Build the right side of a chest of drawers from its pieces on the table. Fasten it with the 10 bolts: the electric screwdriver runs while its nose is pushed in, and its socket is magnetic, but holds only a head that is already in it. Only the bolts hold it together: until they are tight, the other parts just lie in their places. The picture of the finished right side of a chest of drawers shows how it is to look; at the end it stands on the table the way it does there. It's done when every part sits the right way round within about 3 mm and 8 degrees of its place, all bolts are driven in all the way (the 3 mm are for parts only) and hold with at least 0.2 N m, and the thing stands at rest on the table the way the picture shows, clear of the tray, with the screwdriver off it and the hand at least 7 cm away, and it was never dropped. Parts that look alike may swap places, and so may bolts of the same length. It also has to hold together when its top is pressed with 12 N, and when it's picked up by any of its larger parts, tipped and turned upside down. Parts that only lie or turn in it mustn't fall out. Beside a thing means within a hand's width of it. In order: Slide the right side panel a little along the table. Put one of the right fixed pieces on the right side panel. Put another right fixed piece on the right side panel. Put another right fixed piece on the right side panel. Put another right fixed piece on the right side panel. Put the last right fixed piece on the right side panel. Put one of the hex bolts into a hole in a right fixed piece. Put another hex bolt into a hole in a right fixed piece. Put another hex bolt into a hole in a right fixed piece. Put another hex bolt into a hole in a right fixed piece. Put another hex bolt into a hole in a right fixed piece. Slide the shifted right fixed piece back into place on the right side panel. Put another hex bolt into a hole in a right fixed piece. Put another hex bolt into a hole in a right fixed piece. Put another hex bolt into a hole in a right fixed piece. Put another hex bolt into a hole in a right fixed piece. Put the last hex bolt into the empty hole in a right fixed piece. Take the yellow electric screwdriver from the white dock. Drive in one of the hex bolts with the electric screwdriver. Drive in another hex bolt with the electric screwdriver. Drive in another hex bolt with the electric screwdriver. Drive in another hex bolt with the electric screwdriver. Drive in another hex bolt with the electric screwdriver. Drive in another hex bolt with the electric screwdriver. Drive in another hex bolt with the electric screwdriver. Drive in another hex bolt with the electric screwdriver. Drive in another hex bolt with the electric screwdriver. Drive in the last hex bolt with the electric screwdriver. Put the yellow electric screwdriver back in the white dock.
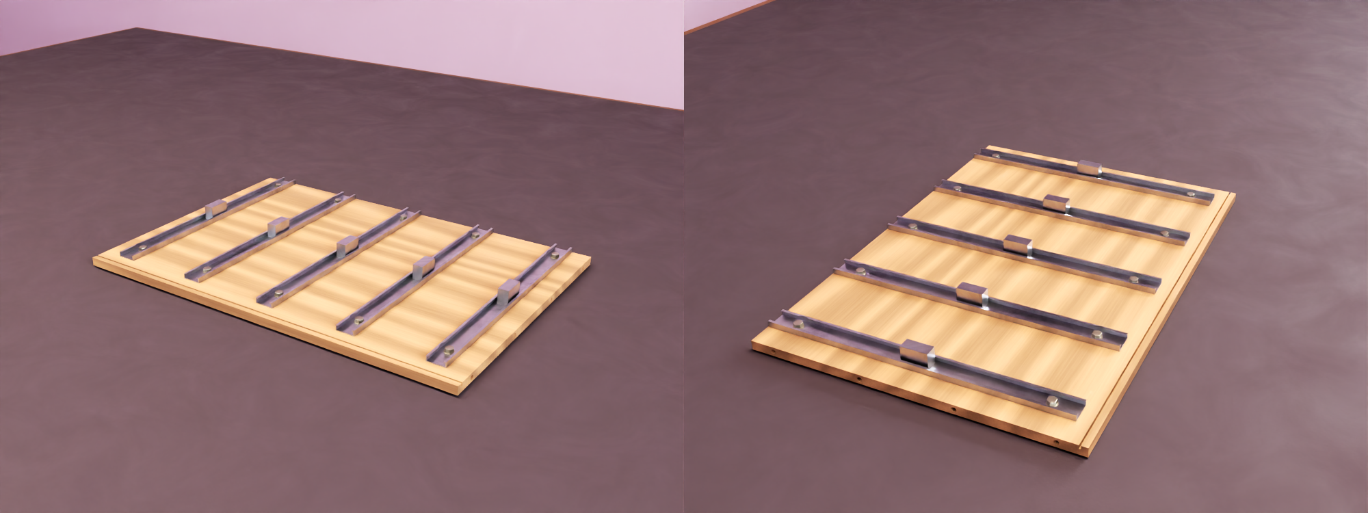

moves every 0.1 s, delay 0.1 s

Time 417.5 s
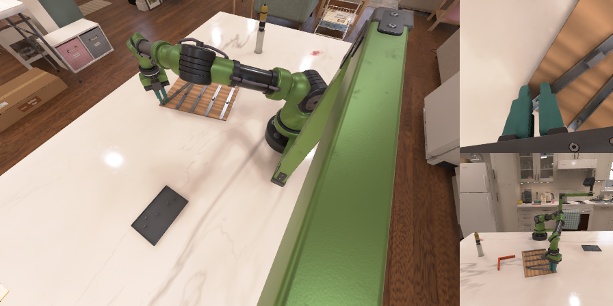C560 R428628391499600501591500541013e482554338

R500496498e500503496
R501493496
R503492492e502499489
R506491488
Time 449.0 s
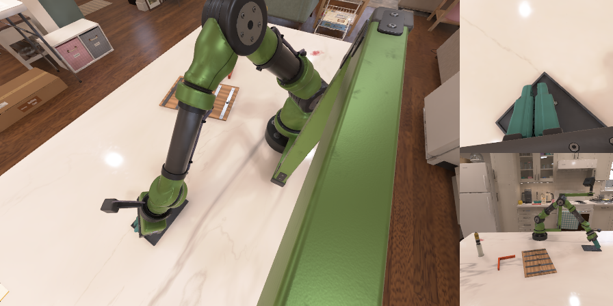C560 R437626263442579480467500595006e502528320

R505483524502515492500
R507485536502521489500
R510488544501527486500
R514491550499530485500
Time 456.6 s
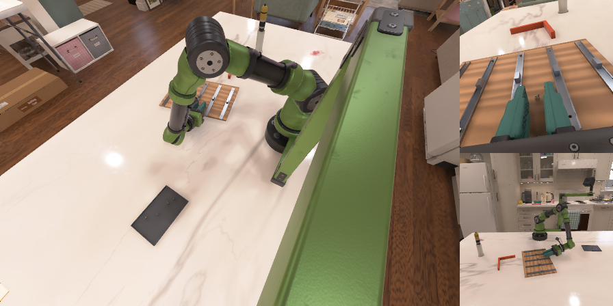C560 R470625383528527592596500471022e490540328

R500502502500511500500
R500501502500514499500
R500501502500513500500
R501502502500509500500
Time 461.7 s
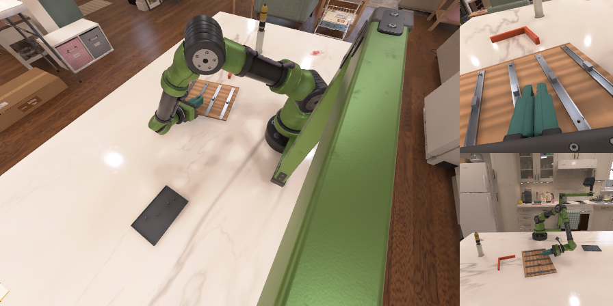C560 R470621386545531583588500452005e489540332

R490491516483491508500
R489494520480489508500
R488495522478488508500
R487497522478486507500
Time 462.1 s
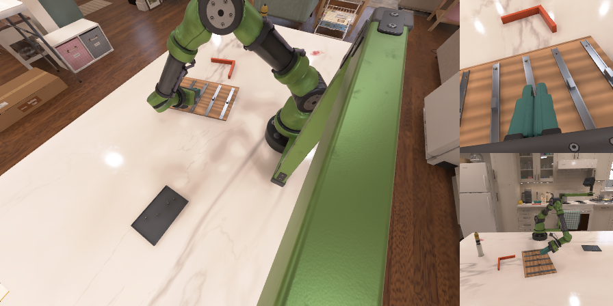C560 R465616394528558576594500466005e501523346

R486499522478485506500
R486500522477484505500
R485499523477484504500
R483500524478482502500
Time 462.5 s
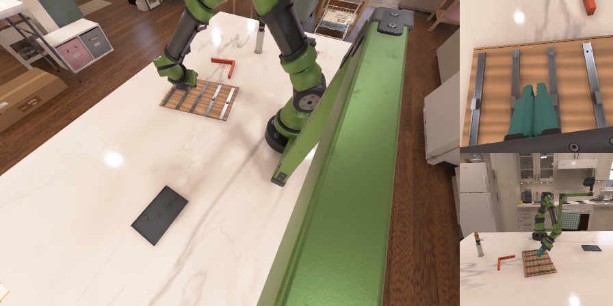C560 R460616404508582556599499488005e512516359

R482502525479481501500
R482504526479479499500
R481505525480478497500
R482507524481477496500
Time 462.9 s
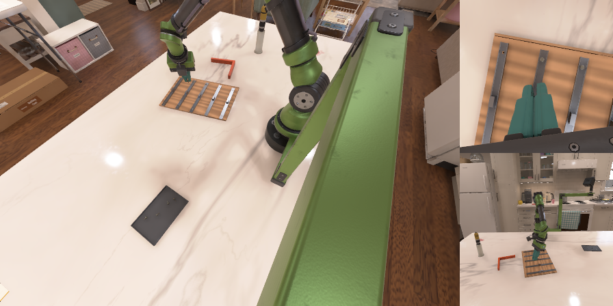C560 R453616413496595532599500512005e515518372

R482509523483476495500
R484510520487479495500
R486511516491483496500
R491509510495489498500
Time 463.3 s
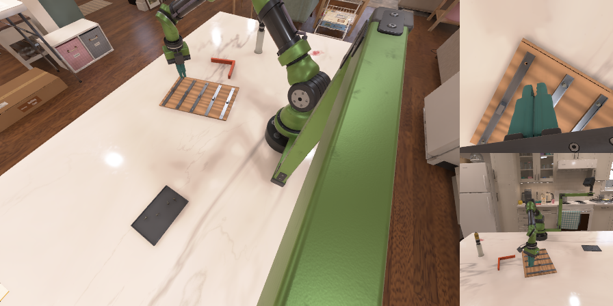C560 R445620424498600505589499546005e510536391

R496507505498494499500
R499504502
R499502501500499500500
hold
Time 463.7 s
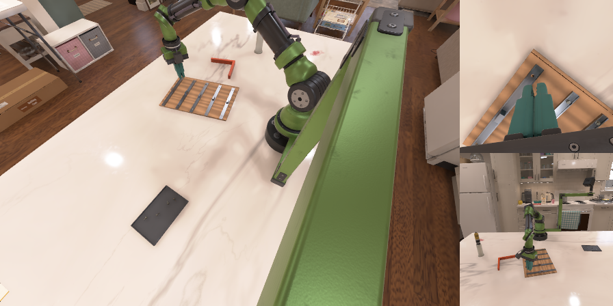C560 R443623426499600501585500552005e509539392

hold
hold
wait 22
R498502503
R496503506
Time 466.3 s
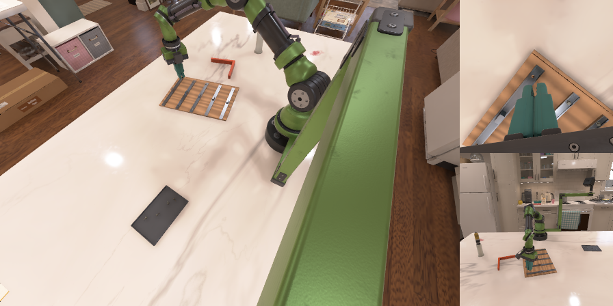C560 R443623426499600501585500553005e508540392

R494503509
R492504510
R493505510
R495506507
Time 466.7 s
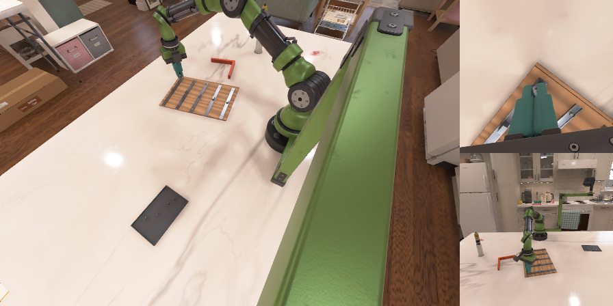C560 R440625430499600501585500553005e506544393

R497505504
R499504501
hold
R501502499
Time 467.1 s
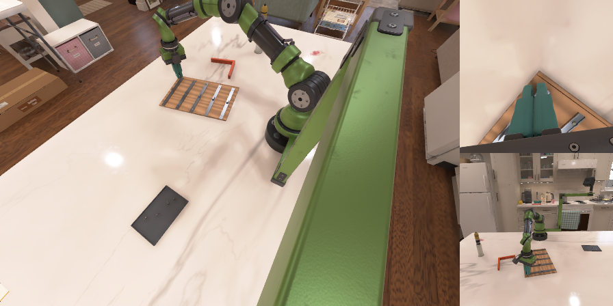C560 R439626431499600501585500553005e504547394

R500501500
hold
hold
R501501500
hold
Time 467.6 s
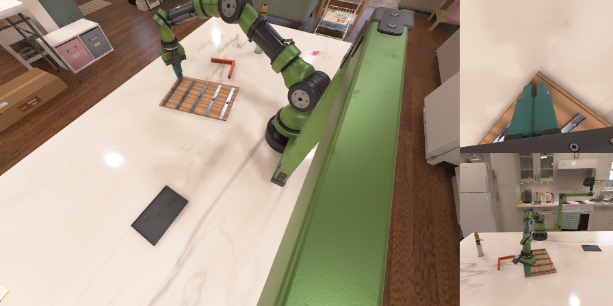C560 R439627431499600501585500553005e505547394

R501501499
R500501499
R500501499
R500502500
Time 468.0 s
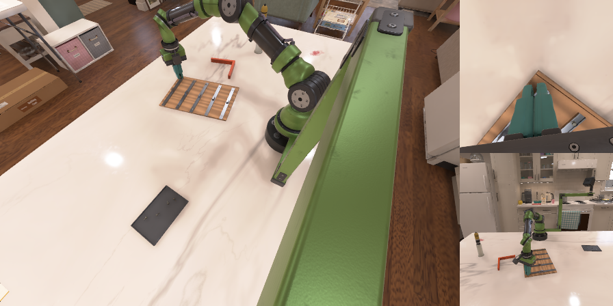C560 R439627431499600501585500553005e505547394

R500502500
R500502500
R500502500
hold
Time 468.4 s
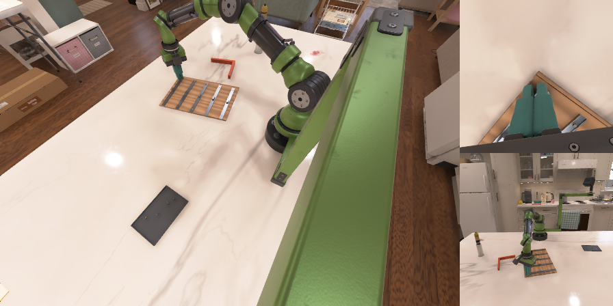C560 R439628431499600501585500553005e505547394

hold
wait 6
R501501500
R501502499
hold
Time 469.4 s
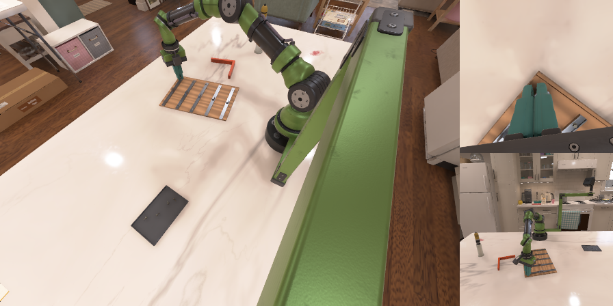C560 R439628431499600502585500553005e505547394

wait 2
R500502499
R500502500
hold
R500502501
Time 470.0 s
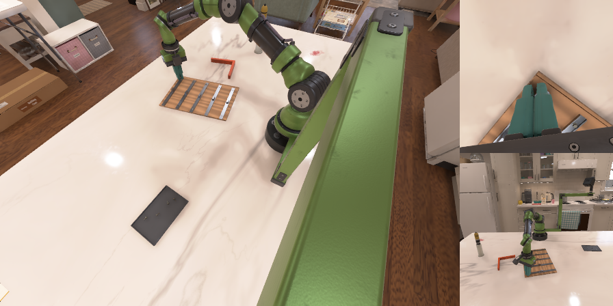C560 R439628431499600501585500553005e505547394

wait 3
R500501501
hold
hold
R500501500
hold
R500502500
R500502500500504500500
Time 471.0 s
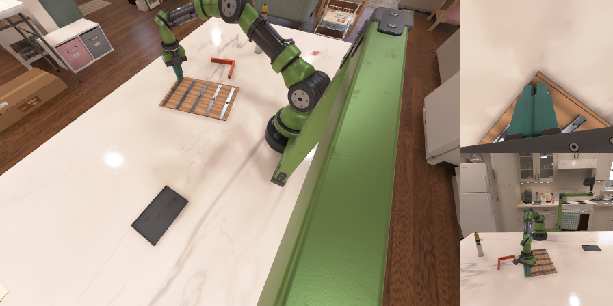C560 R439628431499600501585500553005e505547394

R501503501500509500500
R502503501500519500500
R503502501500527500500
R503502500500534499500
